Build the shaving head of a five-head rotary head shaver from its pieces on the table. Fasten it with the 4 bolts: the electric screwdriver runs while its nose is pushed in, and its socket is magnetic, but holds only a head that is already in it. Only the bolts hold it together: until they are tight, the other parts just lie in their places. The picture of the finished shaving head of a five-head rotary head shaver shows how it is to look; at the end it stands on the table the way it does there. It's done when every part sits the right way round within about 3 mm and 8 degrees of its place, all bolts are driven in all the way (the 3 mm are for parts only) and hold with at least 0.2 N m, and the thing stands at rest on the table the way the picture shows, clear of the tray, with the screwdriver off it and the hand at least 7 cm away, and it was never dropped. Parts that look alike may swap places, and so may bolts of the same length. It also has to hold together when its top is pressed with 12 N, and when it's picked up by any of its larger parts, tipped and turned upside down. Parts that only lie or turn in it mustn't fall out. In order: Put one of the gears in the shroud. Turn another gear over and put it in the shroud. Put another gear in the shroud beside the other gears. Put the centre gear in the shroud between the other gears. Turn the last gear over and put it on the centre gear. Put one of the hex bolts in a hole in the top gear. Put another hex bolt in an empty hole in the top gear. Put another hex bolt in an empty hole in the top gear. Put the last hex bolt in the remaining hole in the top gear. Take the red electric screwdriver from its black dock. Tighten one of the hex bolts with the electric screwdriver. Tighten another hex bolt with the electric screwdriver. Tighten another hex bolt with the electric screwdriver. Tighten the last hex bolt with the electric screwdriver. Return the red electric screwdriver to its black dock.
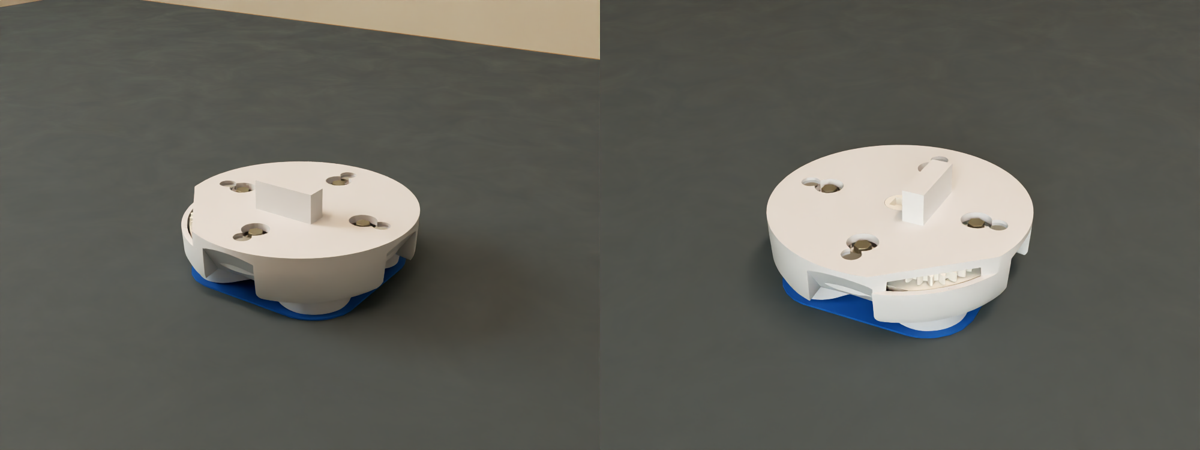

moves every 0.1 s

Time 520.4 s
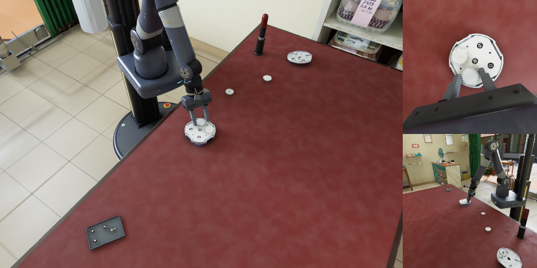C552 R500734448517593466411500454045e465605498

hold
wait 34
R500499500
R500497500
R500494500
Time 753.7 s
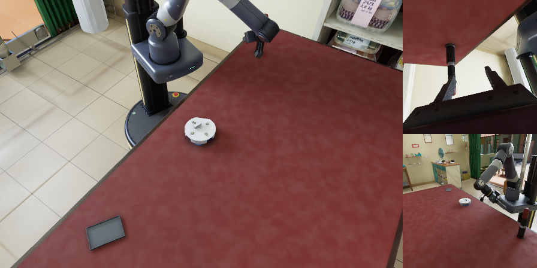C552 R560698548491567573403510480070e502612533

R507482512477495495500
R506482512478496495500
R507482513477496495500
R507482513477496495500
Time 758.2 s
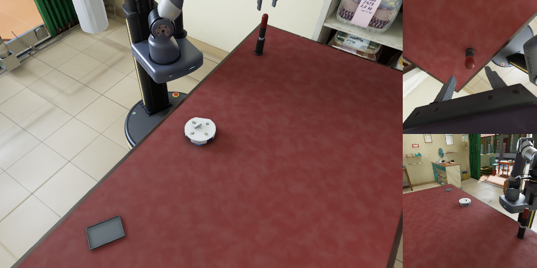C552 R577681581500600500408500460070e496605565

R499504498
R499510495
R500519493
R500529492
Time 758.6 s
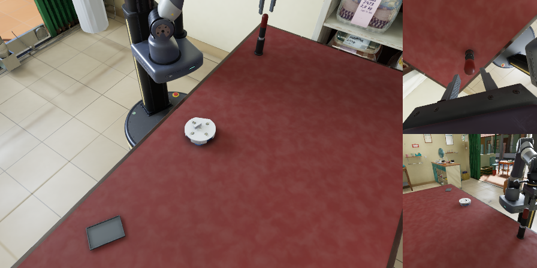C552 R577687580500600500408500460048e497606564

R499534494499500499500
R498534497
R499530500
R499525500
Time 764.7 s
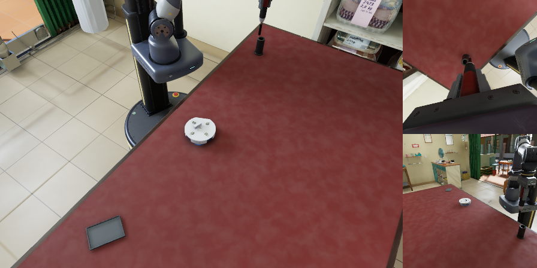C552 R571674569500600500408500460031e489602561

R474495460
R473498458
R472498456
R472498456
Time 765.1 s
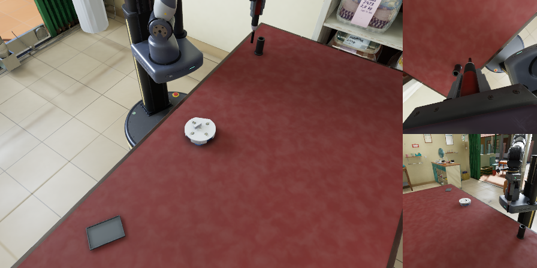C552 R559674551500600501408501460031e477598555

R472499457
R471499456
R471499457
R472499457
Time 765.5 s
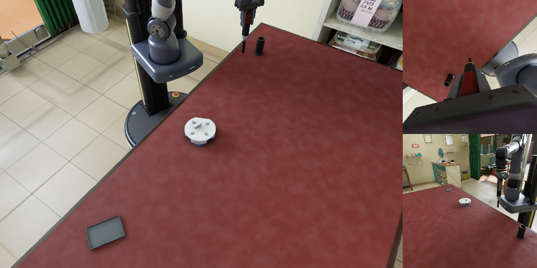C552 R547674532500600501408501460031e468596553

R472498457
R471499456
R471500456
R472500456
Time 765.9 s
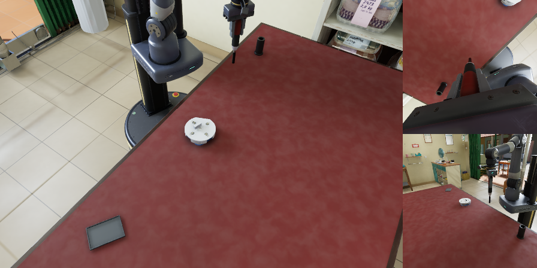C552 R534674513500600501408501460031e462596552

R472499456
R472499455
R472499456
R472499457
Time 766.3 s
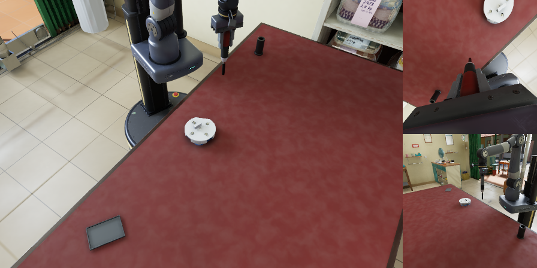C552 R522674493500600501408501460031e462596550

R472500457
R473500457
R473499456
R472498456
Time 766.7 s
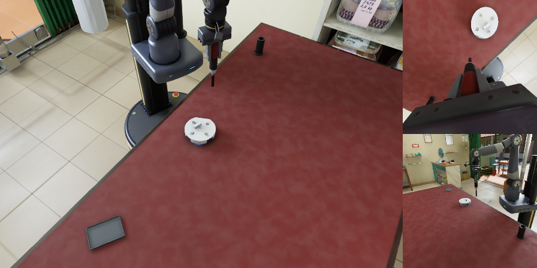C552 R510674475500600501408501460031e463596544

R471498456
R472498457
R474502459
R477506464
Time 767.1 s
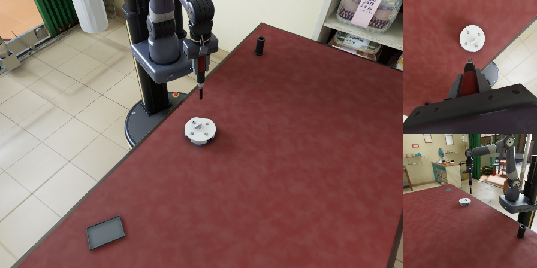C552 R498675457500600501408501460031e465599533

R482510472
R487513481
R493512490
R498510496
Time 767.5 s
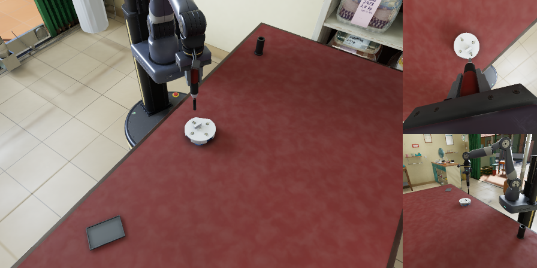C552 R493681449500600501408500460031e465601526

R500505500499500500500
hold
hold
hold
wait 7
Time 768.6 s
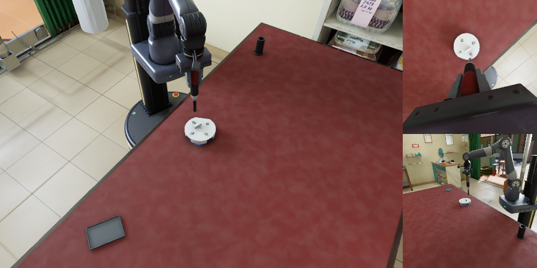C552 R493682449500600500408500460031e465601526

R499502500
R499507498
R498516497
R497523496
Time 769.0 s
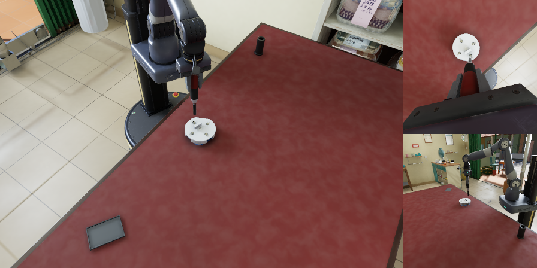C552 R493687448500600500408500460031e466602524

R497524496
R498519497
R498512499
R499505500
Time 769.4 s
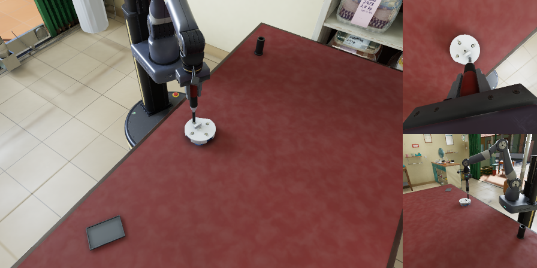C552 R492695447500600500408500460031e466603520

hold
hold
R499499501
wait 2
R500499500
R500502500
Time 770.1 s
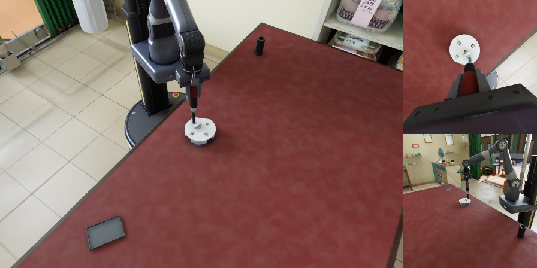C552 R492696447500600500408500460031e467603520

R500504501
R499504501
R499504501
R500505500
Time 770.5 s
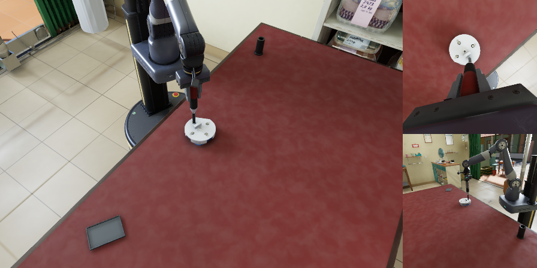C552 R492698447500600500408500460031e467604520

R500504500
hold
R500503501
R500504501
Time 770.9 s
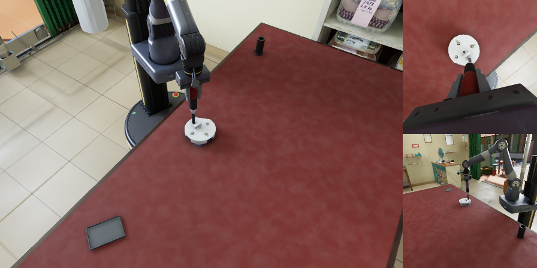C552 R492698447499600500408499461031e467604519

hold
hold
hold
R500503500
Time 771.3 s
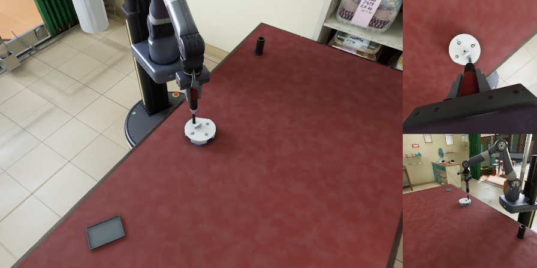C552 R492698447500600501408500460031e467604519

hold
R500503500
R499503500
hold
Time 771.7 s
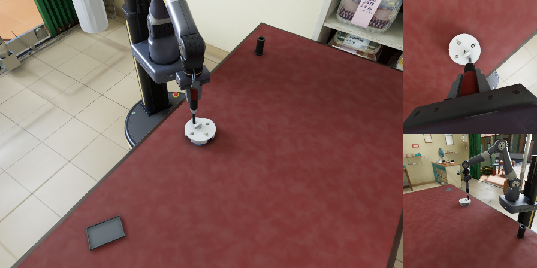C552 R492699447500600501408500460031e467604519

R499503500
hold
R500503500
hold
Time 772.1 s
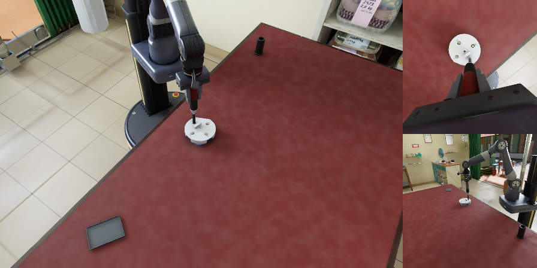C552 R492699447500600501408500460031e467604519

hold
hold
R499503501
hold
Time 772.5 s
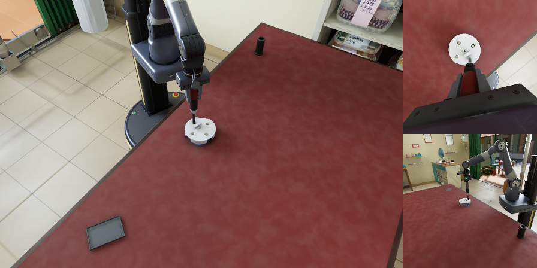C552 R492699447500600500408500460031e467604519

R499503501
R500504501
hold
hold
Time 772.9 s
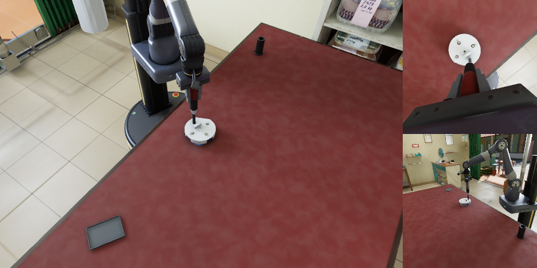C552 R492699447500600500408500460031e467604519

hold
hold
R499504500
hold
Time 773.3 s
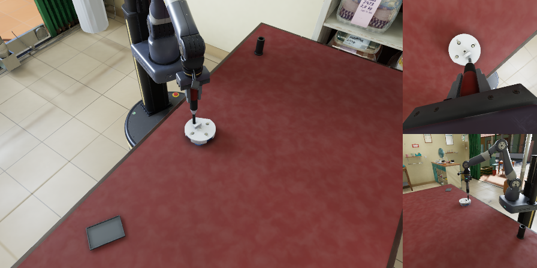C552 R492700447500600500408500460031e467604519

hold
hold
R500504501
hold
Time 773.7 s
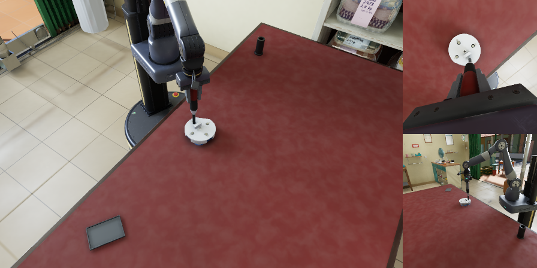C552 R492700447500600500408500460031e467604519

hold
hold
R499504500
hold
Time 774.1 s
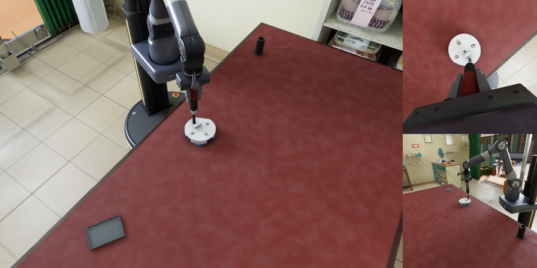C552 R492700447500600500408500460031e467604519

hold
hold
hold
R500504501
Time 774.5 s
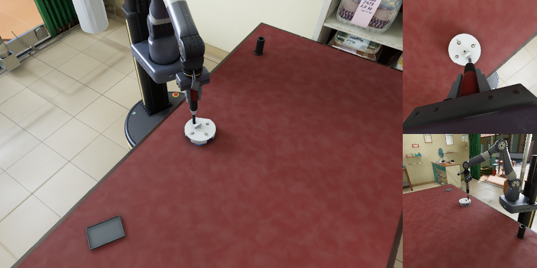C552 R492700447500600500409500460031e467604519

hold
hold
hold
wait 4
R499502500500498500500
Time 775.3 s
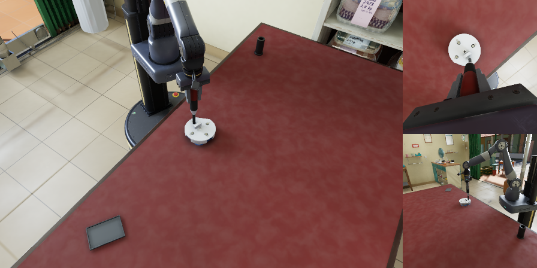C552 R492700447500600500408500460031e467604519

R499500500500495500500
R499496501500496500500
R500491501500498500500
R500491500
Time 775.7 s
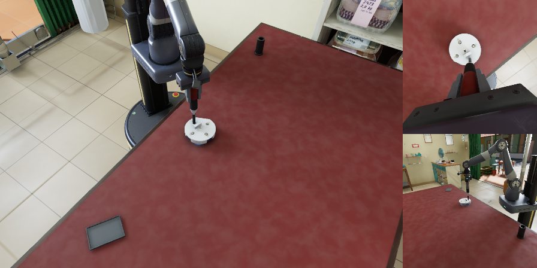C552 R492699447500600500410500456031e467604520

R499493500500499500500
hold
hold
hold
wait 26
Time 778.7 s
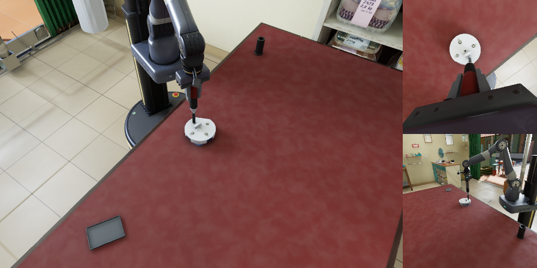C552 R492697447500600500411500455031e467604520

R500496501
R500493501500502500500
R501489499500503500500
R503486496500504500500
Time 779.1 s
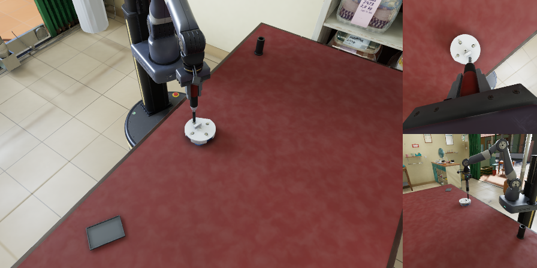C552 R493694447500600500409500458031e467603521

R507487491
R512492485500502500500
R516496480
R519498478
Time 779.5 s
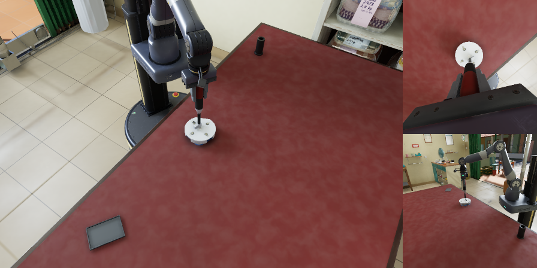C552 R499691439500600500408500461031e469606516

R518500479
R515502481
R510505486
R505508493
